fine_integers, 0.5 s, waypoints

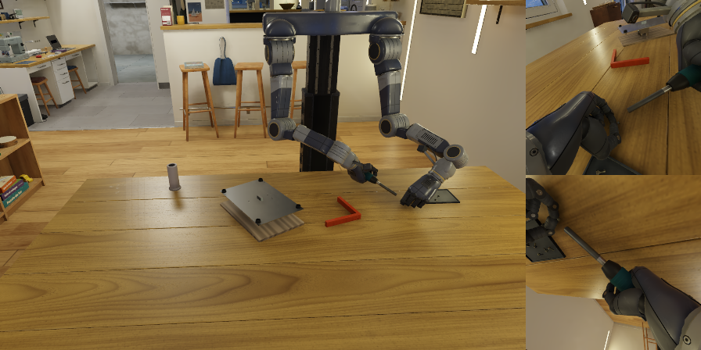R 299 148 62, -57 82 -3, -1 -4 -100, 0, tips 35 63 103, 20 37 69, 5 36 69, -9 31 66, -21 29 65. L 465 215 -4, -30 -28 -91, -66 75 -1, 0, tips 19 -39 106, 20 -52 108, 7 -44 64, -10 -42 57, -22 -42 52. Base. Camera 1568 -334 677, -90 3 -44, 4 100 -2
29895,14834,6152,-15521,-4627,4916,0,3512,6304,10308,1980,3682,6860,544,3574,6912,-909,3109,6610,-2115,2915,6451,46519,21483,-438,9654,-25715,2247,0,1855,-3919,10597,1963,-5198,10779,661,-4449,6386,-1008,-4234,5673,-2176,-4164,5167,0,0,0

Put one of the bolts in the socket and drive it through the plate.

30604,16052,4056,-15575,-4646,4885,0,3440,6513,10186,2006,4565,5940,523,4249,5600,-1087,4215,4813,-2210,4112,4650,46450,21429,-692,9598,-25720,2210,8,1830,-4325,10417,2010,-4833,10588,662,-4451,6377,-1061,-4185,5721,-2142,-4163,5164,-8,16,-1
